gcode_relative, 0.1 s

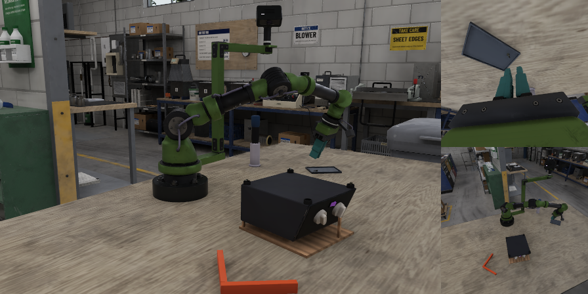R 209 486 71, -37 -3 -93, 3 -100 2, 12. Camera 821 -805 378, -62 76 -20, 77 64 0

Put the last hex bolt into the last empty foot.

G91 G1 X-0.6 Y1.8 Z-7.6 A0.1 B-0.1 C0.5 S12.0
